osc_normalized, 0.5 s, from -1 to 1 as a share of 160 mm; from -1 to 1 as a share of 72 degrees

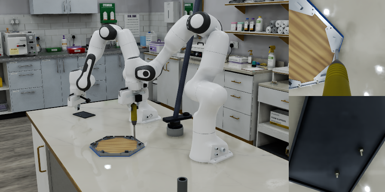R 387 -713 46, 0 0 -100, 74 68 0, 9. L 263 -19 198, 1 -1 -100, -96 -28 0, 34. Camera 1062 1658 707, -45 -86 -23, -89 46 -2

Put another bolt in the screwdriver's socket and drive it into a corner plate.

[-0.005, -0.001, -0.117, 0.000, 0.000, 0.000, 0.76, -0.002, -0.010, 0.116, 0.000, 0.000, 0.000, 0.32]
